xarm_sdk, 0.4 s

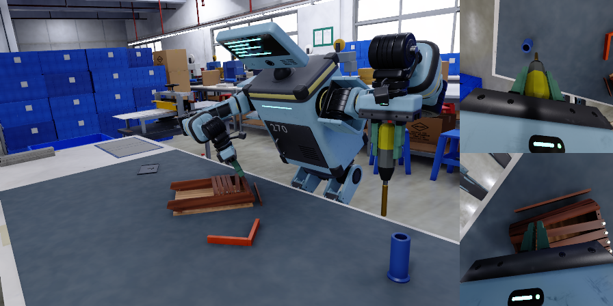R 374 -4 82, -36 25 -90, 59 81 -1, 5. L 447 624 295, 0 -1 -100, 10 -99 0, 33. Base. Camera 1129 1002 513, -56 -79 -27, -80 59 -8
right.set_servo_cartesian([374.1, -3.8, 82.1, -179.7, -25.9, 143.8])
right.set_gripper_position(39)
left.set_servo_cartesian([446.5, 624.3, 295.3, 179.7, 0.2, 6.0])
left.set_gripper_position(258)
base.move(0.0, 0.0, 0.0)

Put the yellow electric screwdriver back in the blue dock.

right.set_servo_cartesian([374.1, -4.1, 82.2, -179.7, -25.9, 143.9])
right.set_gripper_position(58)
left.set_servo_cartesian([442.2, 665.8, 294.6, 180.3, -0.1, 5.9])
left.set_gripper_position(3)
